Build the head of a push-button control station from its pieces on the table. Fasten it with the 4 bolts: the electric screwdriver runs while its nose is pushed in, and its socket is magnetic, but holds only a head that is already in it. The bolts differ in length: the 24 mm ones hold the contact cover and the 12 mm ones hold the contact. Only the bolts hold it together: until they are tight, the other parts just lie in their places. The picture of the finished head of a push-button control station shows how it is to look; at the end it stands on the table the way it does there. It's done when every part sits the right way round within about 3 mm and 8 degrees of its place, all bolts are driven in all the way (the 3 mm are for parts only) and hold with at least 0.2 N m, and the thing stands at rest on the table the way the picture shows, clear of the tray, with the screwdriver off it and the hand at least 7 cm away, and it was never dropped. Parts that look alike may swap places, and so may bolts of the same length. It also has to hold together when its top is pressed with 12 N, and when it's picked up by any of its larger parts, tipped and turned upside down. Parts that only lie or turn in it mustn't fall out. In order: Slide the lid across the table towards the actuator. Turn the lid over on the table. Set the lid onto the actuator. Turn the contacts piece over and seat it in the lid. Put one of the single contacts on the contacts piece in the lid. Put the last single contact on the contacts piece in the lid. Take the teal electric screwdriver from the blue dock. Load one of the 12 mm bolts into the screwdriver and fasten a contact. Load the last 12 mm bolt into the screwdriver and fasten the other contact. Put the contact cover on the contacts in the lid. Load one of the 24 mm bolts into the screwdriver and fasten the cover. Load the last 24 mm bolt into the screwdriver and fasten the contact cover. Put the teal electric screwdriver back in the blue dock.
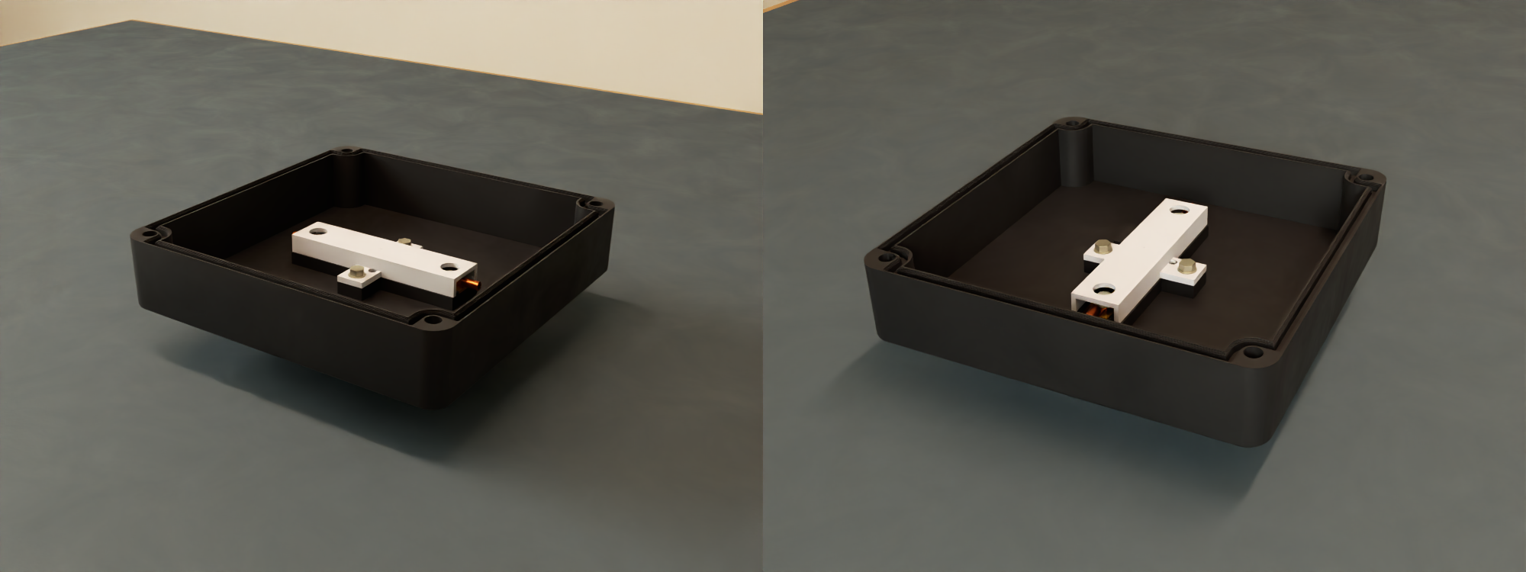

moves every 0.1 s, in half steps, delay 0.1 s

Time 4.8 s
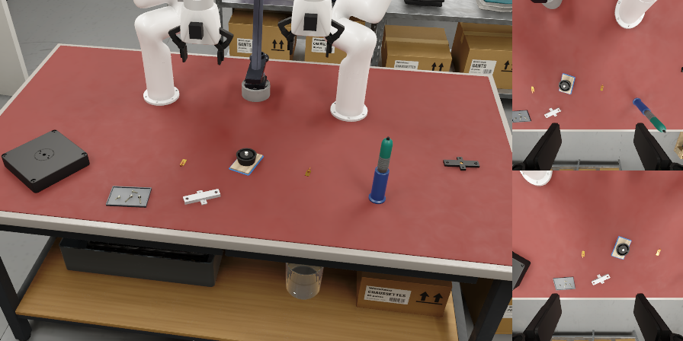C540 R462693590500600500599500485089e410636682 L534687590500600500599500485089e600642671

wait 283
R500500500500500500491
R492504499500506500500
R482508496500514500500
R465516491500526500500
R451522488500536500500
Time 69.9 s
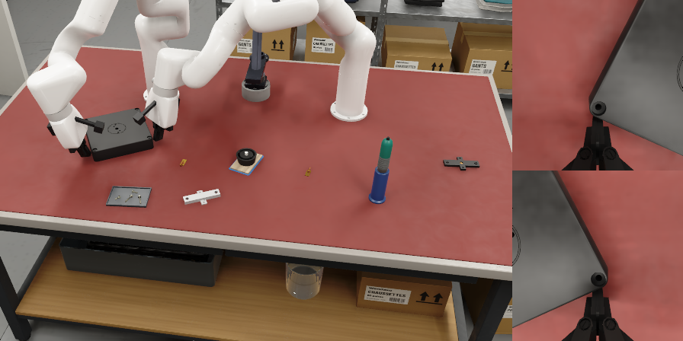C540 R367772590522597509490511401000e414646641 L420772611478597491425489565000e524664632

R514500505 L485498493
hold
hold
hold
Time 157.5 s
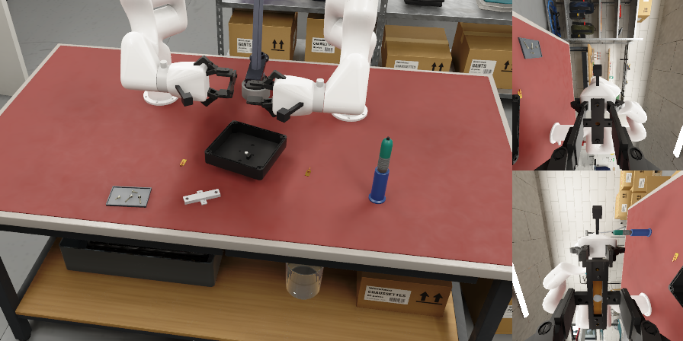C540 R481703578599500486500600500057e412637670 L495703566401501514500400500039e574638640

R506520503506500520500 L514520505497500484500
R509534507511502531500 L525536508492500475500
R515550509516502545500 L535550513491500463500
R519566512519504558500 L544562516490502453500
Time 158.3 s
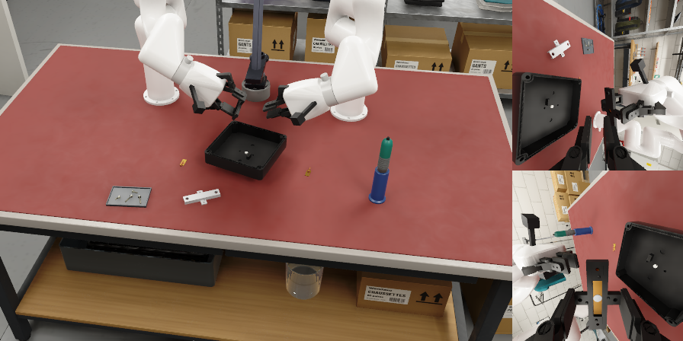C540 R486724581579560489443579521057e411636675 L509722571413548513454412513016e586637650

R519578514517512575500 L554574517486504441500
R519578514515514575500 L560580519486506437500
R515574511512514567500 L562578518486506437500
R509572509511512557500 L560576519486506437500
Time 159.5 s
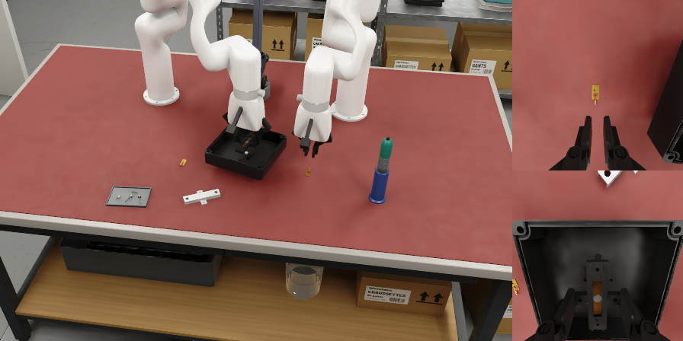C540 R492756585499600499410499543057e435642657 L539763580499600499405499531016e578636651

R500500500
hold
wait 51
R500502500
R498510500
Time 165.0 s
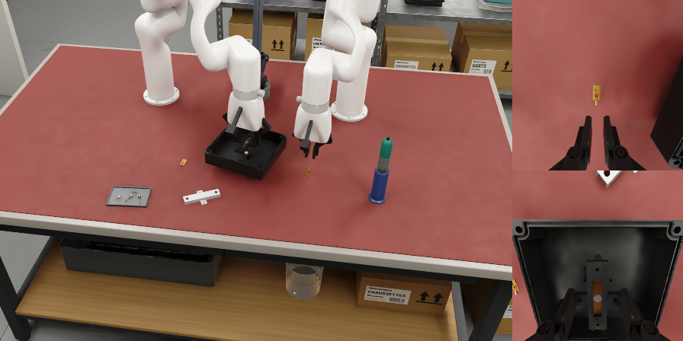C540 R492757586499600499410499543057e435642658 L539763580500600499405500531016e578636651

R498518500498500500500
R496526500498502502500
R498526500
R498524500
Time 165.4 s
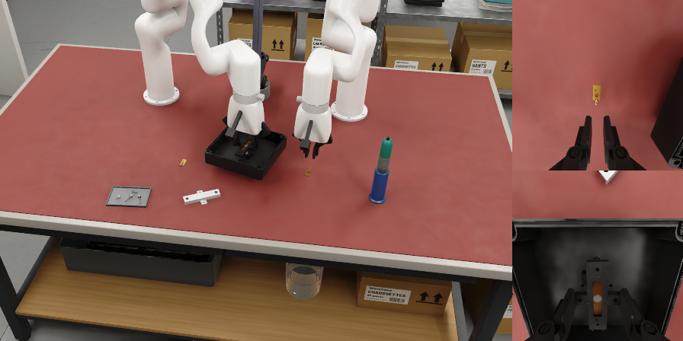C540 R491761586498600499410499544057e436643656 L539763580500600499405500531016e578636651

R502516498
R502512500
R502506498
R500506498
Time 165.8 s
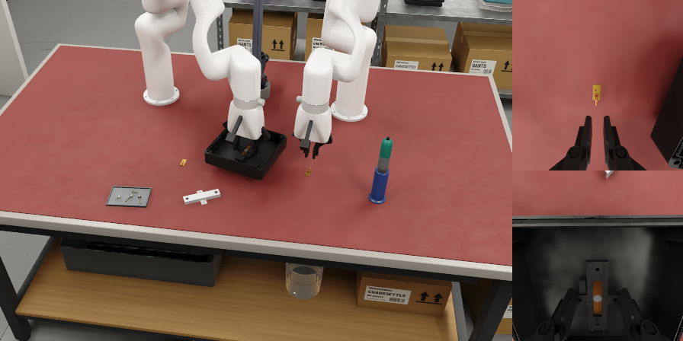C540 R491764585498600498410499544057e438644655 L539763580500600499405500531016e578636651

R500506500
R500504500
hold
R500504502
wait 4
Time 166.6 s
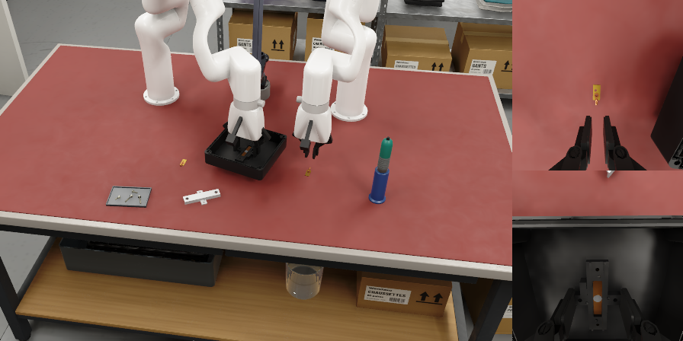C540 R491765585498600498410499544057e439644654 L539763580500600499405500531016e578636651

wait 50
R498504500
hold
R498502498
R498502502
R499502506
hold
hold
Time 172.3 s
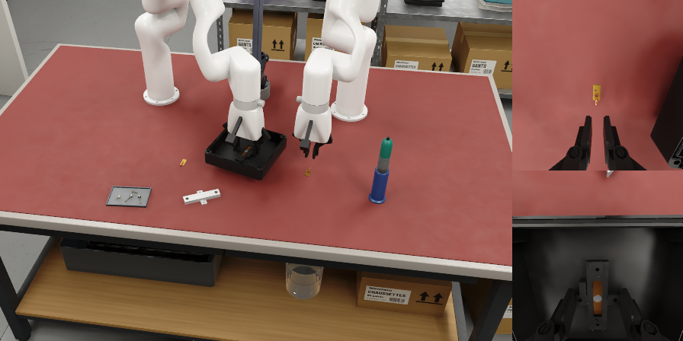C540 R491765585498600498410499544057e439644655 L539763580500600499405500531016e578636651

R498502498
R495502494
R495502494500500500500
R498500496
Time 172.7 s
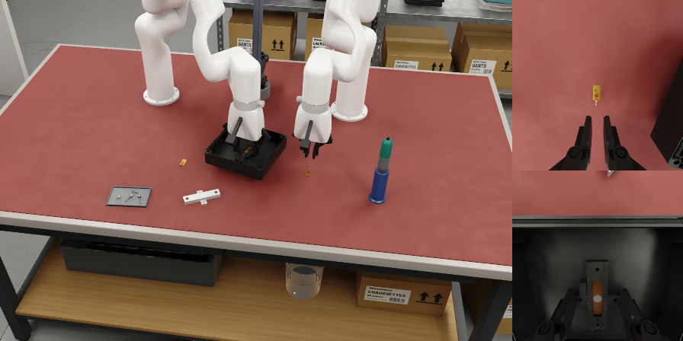C540 R491765585498600499410499544057e439644654 L539763580500600499405500531016e578636651

R498500500
R498500504
hold
hold
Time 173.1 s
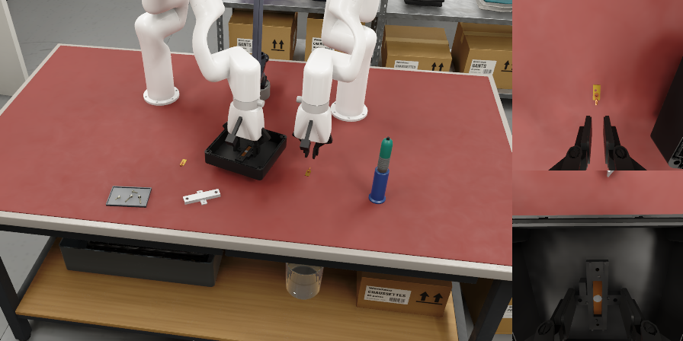C540 R491765585498600498410500544057e439644655 L539763580500600499405500531016e578636651

R496500498
R496500496
R495502494
R496502496
R496502498
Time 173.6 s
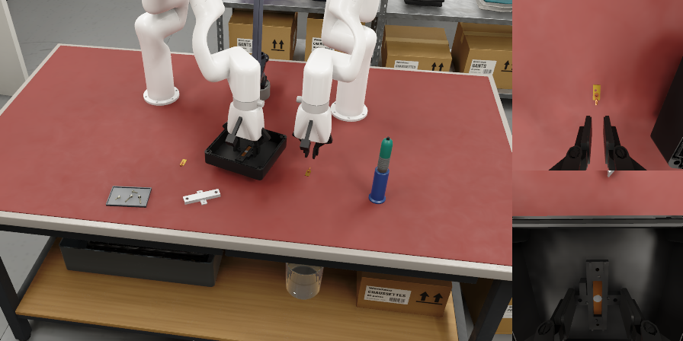C540 R491765585498600498410499544057e439644654 L539763580500600499405500531016e578636651

R498502500
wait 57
R500502500
hold
R500502500
R500502500500500500514
R500502500500500500510
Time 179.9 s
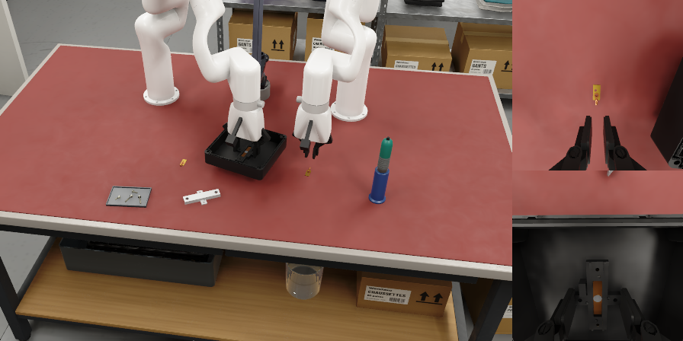C540 R491765585498600498410499544057e439644654 L539763580500600499405500531016e578636651

hold
hold
R500492500
R500482500
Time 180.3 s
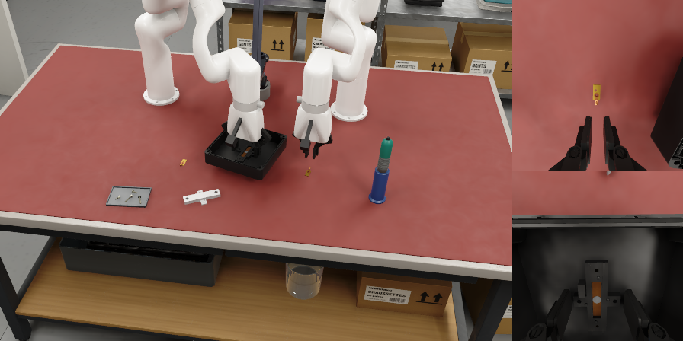C540 R491766585498600498410499544067e439645654 L539763580500600499405500531016e578636651

R502466498
R502452500
R502448498
R498460500
